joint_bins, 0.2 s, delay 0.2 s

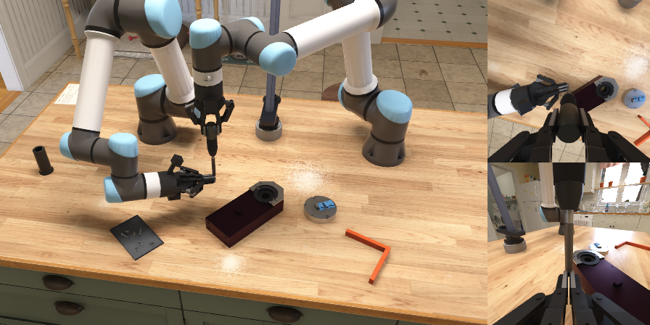R joints -7 25 116 67 39 13, 410 -140 110, -49 85 -18, 86 50 0, 2. L joints 46 18 76 95 90 64, 398 -121 295, 0 0 -100, -31 95 0, 30. Camera 1408 142 1025, -76 -13 -64, -16 99 -1

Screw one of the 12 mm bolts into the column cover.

128 128 128 128 128 128 50 128 128 128 128 128 128 0
